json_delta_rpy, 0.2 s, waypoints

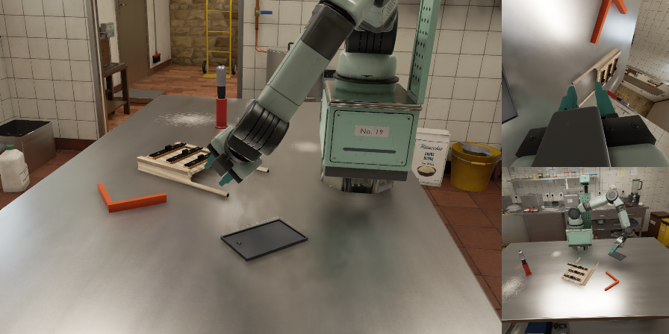R 324 280 112, 44 -64 -63, 70 -20 69, 36. Camera 167 1158 469, 9 -93 -36, -99 -11 3

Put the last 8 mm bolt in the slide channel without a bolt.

{"arm": {"position": {"x": -14.8, "y": 27.8, "z": -11.7}, "rotation": {"roll": -9.7, "pitch": 8.6, "yaw": 12.3}}}
